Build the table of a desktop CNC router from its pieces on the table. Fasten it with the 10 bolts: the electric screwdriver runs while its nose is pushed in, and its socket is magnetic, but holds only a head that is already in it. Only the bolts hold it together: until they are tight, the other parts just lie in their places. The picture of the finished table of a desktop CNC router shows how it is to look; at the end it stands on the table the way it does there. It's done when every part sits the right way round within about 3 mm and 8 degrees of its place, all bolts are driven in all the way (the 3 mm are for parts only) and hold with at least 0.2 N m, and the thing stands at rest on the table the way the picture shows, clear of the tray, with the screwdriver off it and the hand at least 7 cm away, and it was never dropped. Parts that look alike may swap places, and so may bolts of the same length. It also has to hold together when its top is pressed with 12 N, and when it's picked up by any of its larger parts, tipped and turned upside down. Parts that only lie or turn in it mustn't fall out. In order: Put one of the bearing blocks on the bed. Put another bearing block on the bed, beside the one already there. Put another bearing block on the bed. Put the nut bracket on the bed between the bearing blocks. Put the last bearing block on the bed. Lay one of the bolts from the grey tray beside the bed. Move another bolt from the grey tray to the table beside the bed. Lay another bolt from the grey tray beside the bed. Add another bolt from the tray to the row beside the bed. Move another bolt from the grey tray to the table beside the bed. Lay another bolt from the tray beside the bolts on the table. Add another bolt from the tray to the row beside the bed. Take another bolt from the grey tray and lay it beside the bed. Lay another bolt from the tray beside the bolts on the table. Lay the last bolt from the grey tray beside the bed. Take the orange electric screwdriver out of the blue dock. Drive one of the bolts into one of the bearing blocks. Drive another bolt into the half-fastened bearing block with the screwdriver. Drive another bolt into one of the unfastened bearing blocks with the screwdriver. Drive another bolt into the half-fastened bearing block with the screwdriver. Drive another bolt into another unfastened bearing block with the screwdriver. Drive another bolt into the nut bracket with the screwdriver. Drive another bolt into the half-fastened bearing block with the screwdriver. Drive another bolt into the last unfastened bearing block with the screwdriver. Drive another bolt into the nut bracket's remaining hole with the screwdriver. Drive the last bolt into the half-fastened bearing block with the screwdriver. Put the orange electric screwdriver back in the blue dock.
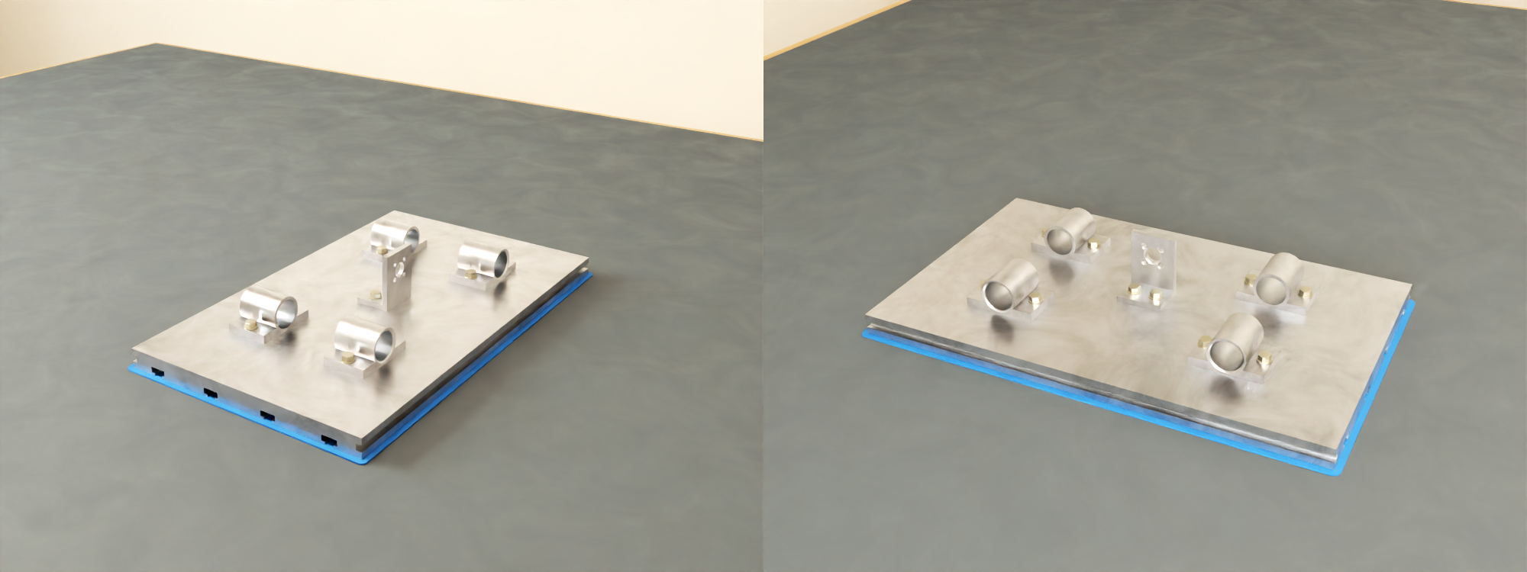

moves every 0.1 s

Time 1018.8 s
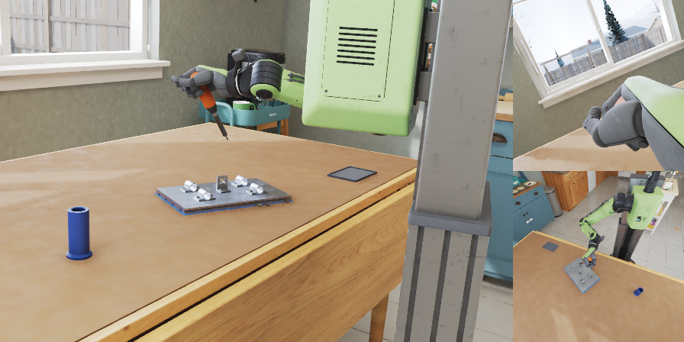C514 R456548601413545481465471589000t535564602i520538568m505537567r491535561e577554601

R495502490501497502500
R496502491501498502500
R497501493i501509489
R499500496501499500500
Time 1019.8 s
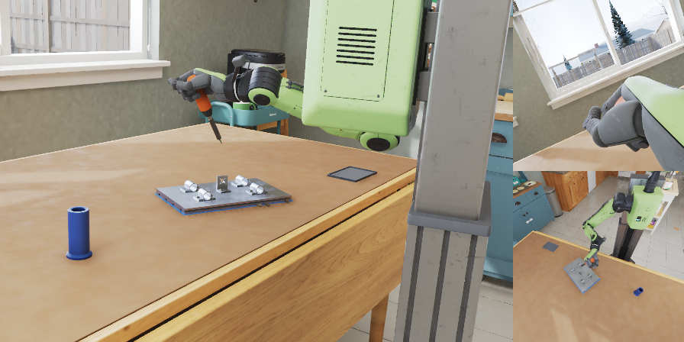C514 R454549598412542478464469588000t535564602i520538568m506537567r490534561e575561595

R500499500m500509490
R500497500
R500491500e501491501
R501484499r499508494e501483500
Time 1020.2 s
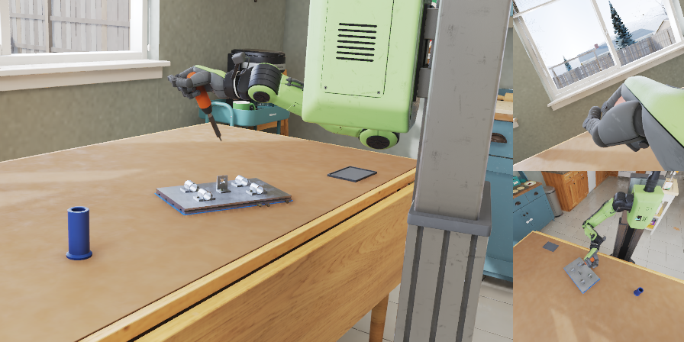C514 R454547598412542478464469588000t535564602i520538568m506537567r490534561e575560595

R501481499e501480500
R501484499
R501490500
hold
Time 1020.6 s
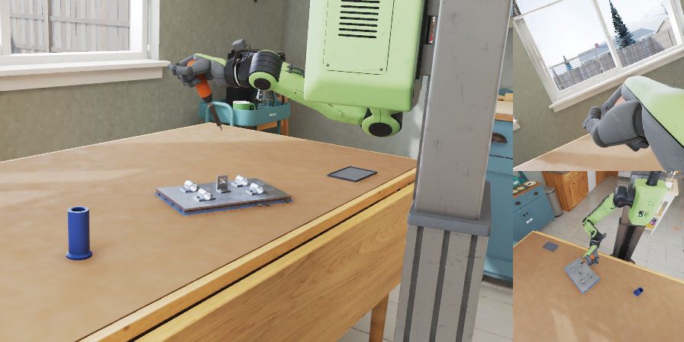C514 R454541598412542478463469588000t535564602i520538568m506537567r490534561e575552594

Rm499509490
hold
hold
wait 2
Rm501509490r500508494
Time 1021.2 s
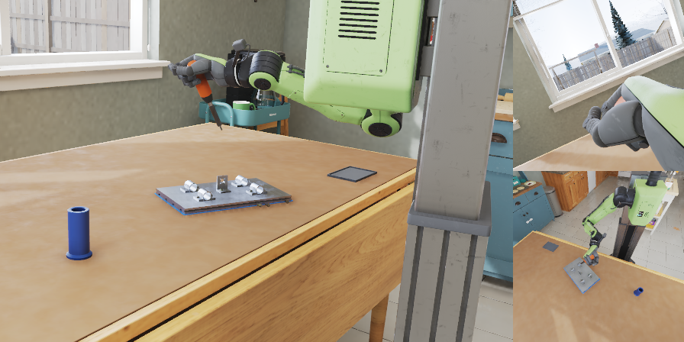C514 R454541598412542478463469588000t535564602i520538568m505537567r490535561e575553594

R500500500
R498502503498500501500
R495505507496500503500
R493508512494499505500
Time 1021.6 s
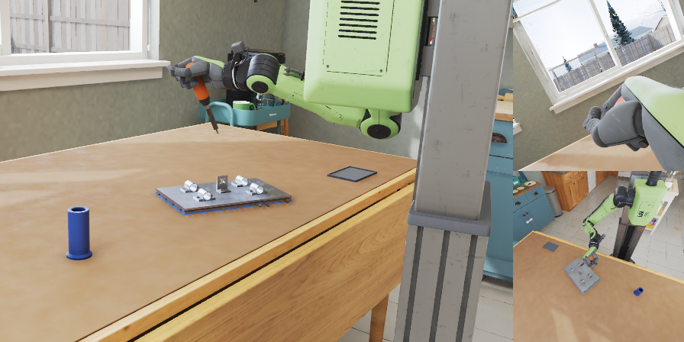C514 R452542600411538476464471589000t535564602i520538568m506537567r491535561e575554594

R491511515492499507500
R490513517491499508500
R490515518489499509500
R492517517489499509500
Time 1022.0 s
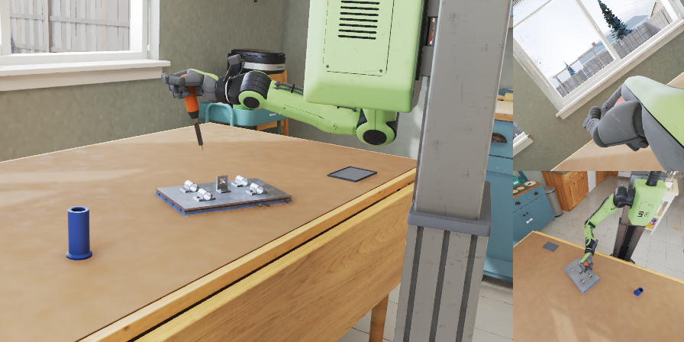C514 R447548607407522470466481592000t535564602i520538568m506537567r491535561e572557591

R493518516489499509500
R495517515489499509500
R497516513490499508500
R498515510492499507500
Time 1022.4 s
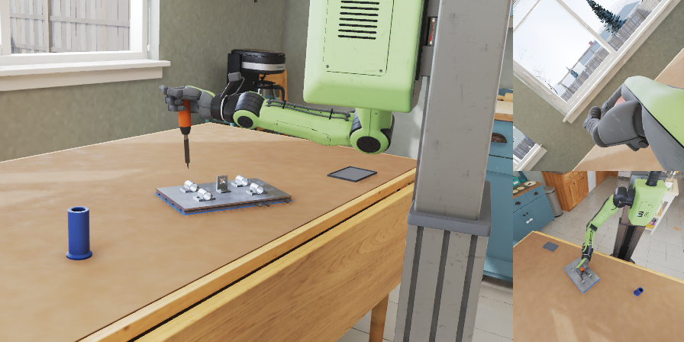C514 R445555613406505466465492593000t535564602i520538568m506537567r491535561e569561587

R499513508493499506500
R500511506494499505500
R501509504495499504500
R501505502497500502500
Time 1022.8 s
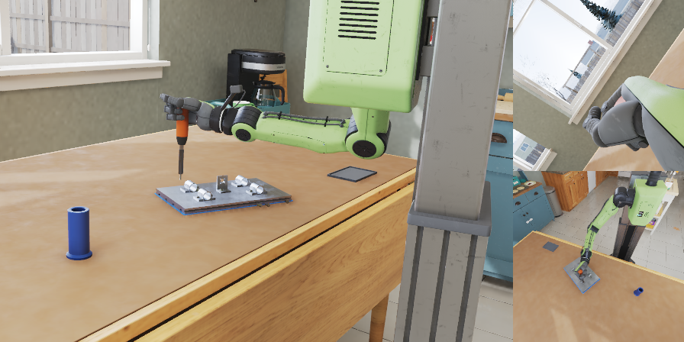C514 R445559615407495464464497593000t535564602i520538568m506537567r491535561e566563584

R500501501499500500500
hold
hold
R501499499
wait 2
Rm500509489r499507494
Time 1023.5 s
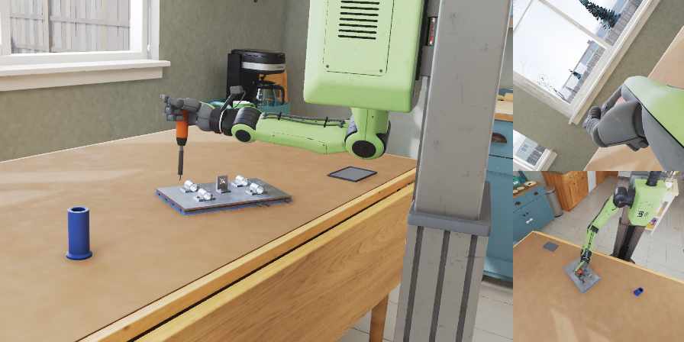C514 R445559615407494464464498593000t535564602i520538568m506537567r491535561e566563584

hold
hold
hold
R502502500m500509491
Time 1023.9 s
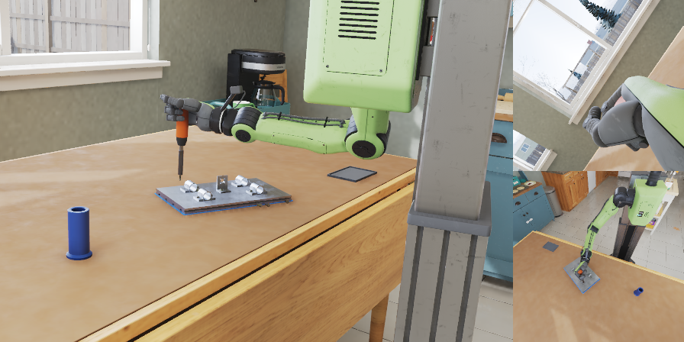C514 R445559615407494464464498593000t535564602i520538568m505537566r490535561e566563584

R504505502500499499500
R506507503499500498500
R506507502m500510491
R504507501m500510492
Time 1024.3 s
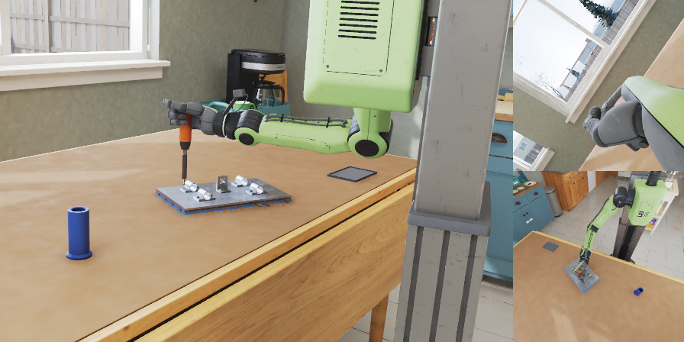C514 R447562617407495464464500593000t535564602i520538568m505537566r490535561e568563585

R502506500
R500504499
R500502499
R501501499
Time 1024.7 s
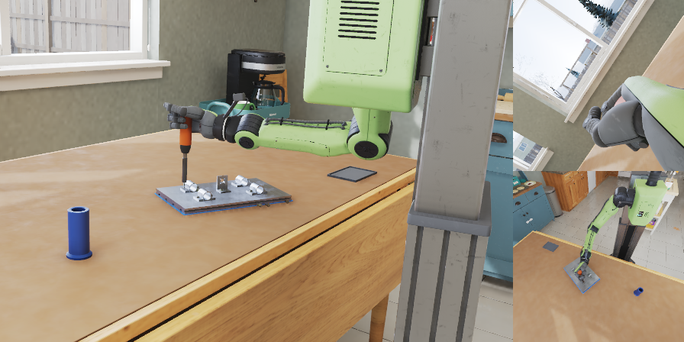C514 R447564617407495464464500593000t535564602i520538568m505537567r490535561e567563584

R501501499
R501501500
hold
hold
hold
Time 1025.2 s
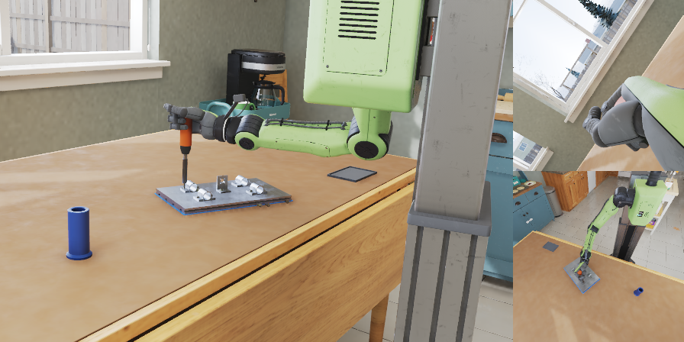C514 R447565617407495464464500593000t535564602i520538568m505537567r490535561e567564583

hold
hold
Ri502508489r500507493
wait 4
R501500499
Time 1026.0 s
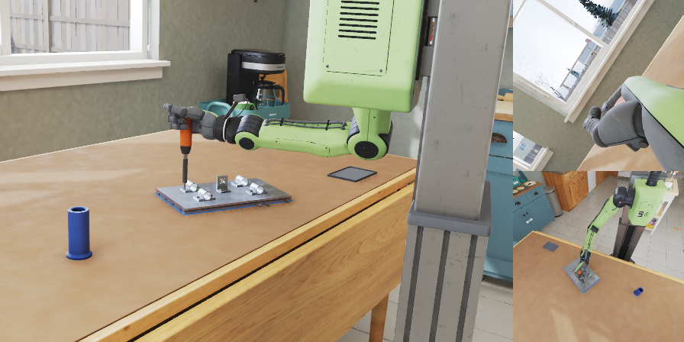C514 R447565617407495464464500593000t535564602i520538568m505537567r491534561e567564583

R502502498
R502503497501499499500r499508494
hold
hold
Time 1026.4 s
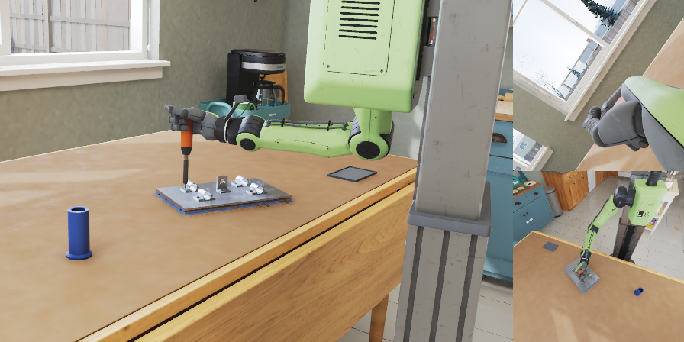C514 R448565616407496464464499593000t535564602i520538568m505537567r491535561e568564583

Ri501509489
hold
Rm500509490
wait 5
R499501501499500500500
R498500502
R497500502499501499500
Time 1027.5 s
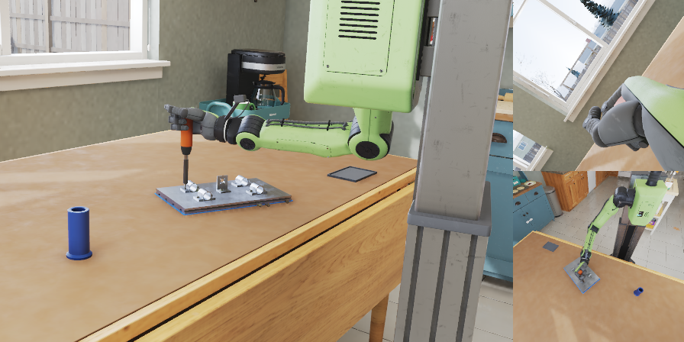C514 R447565616407496464464499593000t535564602i520538568m505537567r491535561e568564583

R497499501
R498499500500500500500
R499499500i501508489r499507493
R499499500
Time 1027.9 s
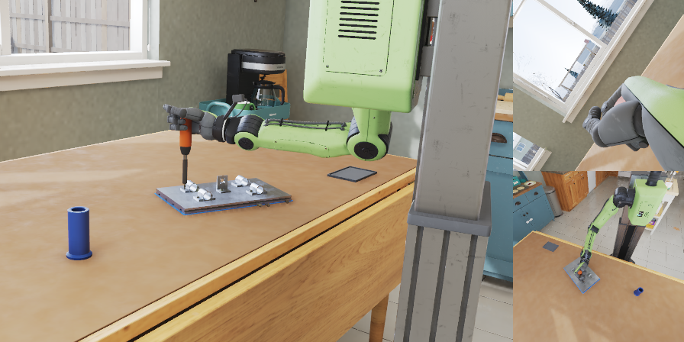C514 R447565617406496465465500594000t535564602i520538568m505537567r490535561e567564583

R499499500
hold
R501501499
hold
hold
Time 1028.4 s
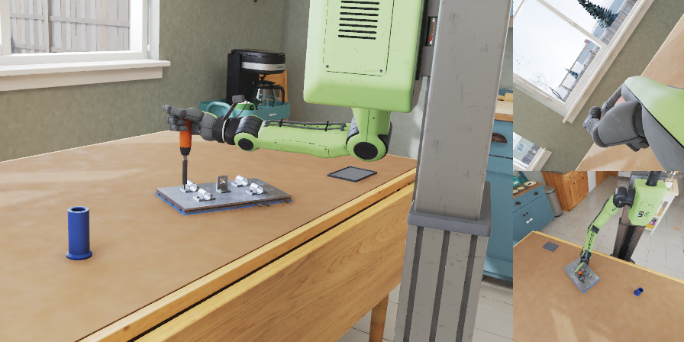C514 R447566617406496465465500594000t535564602i520538568m505537567r490534561e567564583

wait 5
R501500499r500508494
R501502499
R501504499
R501504499
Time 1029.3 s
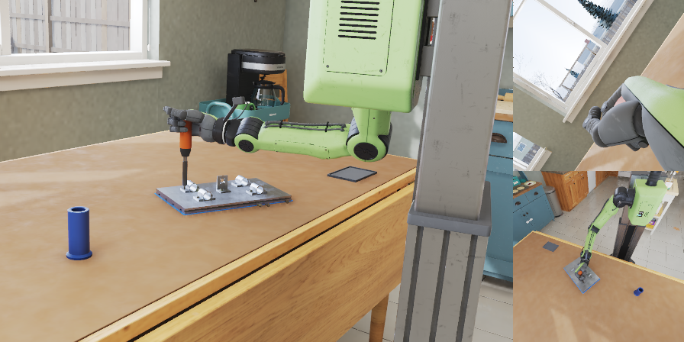C514 R447567616407496465465500594000t535564602i520538568m505537567r491535561e567564582

R500502499
R499502499
R498502499m500510491
R498504500500501499500m500510492
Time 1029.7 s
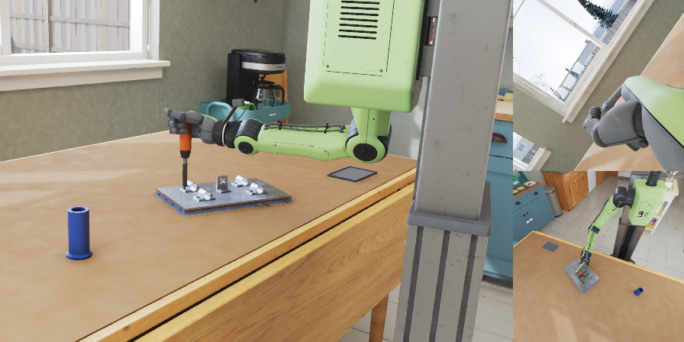C514 R447568616406496465465499594000t535564602i520538568m505537566r491535561e566565582

R498504500
R498505501
R499505501
hold
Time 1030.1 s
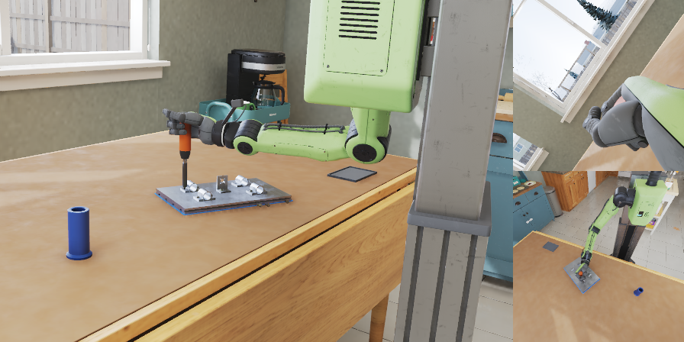C514 R446568616406497466466499594000t535564602i520538568m505537567r491535561e566565581

Rr499507493
R499505501
hold
hold
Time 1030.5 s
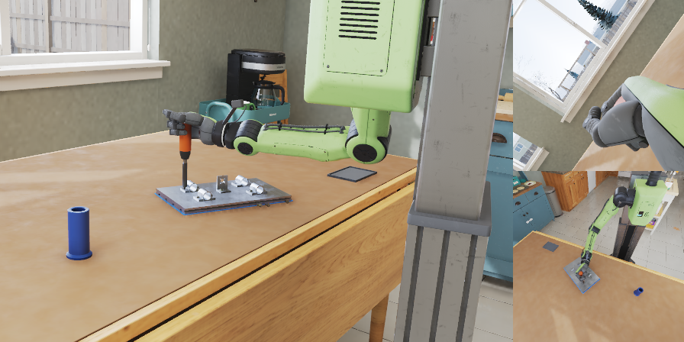C514 R446568616406497465466498594000t535564602i520538568m505538567r490535561e566565581

hold
hold
R498505501
hold
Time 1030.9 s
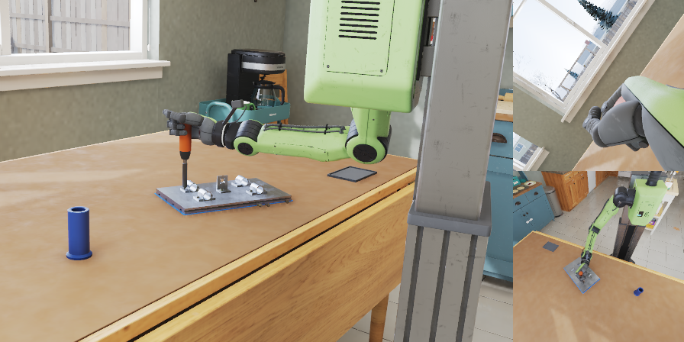C514 R446569616406497466466498594000t535564602i520538568m505538567r490535561e566565581

hold
hold
R498505502498500501500
hold
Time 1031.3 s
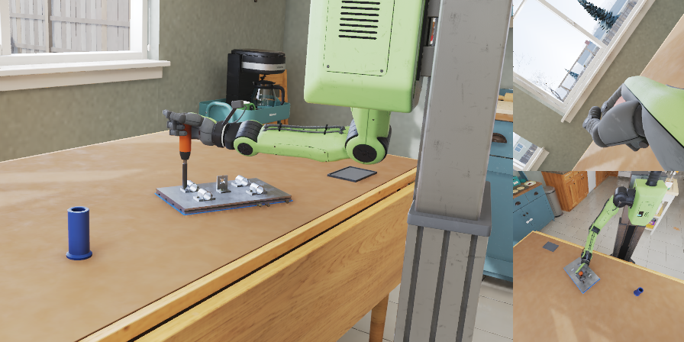C514 R446569616406497466466498594000t535564602i520538568m505538567r490535561e566565581

R498505501m500509490
R498505501
hold
hold
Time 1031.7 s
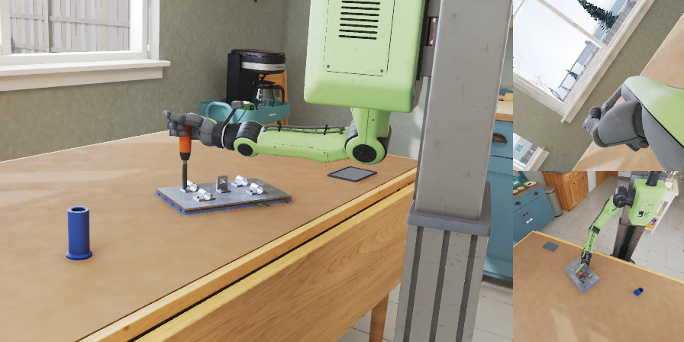C514 R446569616406497466466498594000t535564602i520538568m505537567r490535561e566565581

R498505501
hold
hold
hold
